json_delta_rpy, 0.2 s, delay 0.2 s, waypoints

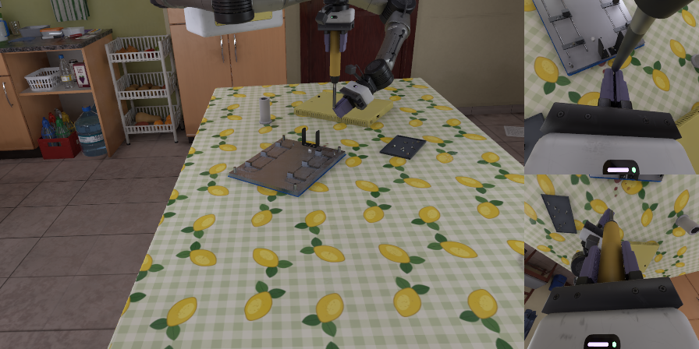R 389 152 310, 0 0 -100, -75 -66 0, 31. L 392 169 107, -7 -83 -55, -100 8 1, 2. Base. Camera 1434 -613 571, -80 38 -47, 46 89 -6

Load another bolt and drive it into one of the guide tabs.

{"right": {"position": {"x": 0.2, "y": -1.0, "z": 0.1}, "rotation": {"roll": 0.3, "pitch": 0.2, "yaw": -12.4}, "grip": 0.00}, "left": {"position": {"x": 1.0, "y": 0.1, "z": 1.1}, "rotation": {"roll": 0.2, "pitch": -0.1, "yaw": -0.2}, "grip": 0.00}, "base": {"forward": -0.5, "left": 0.4, "turn_left": 0.0}}
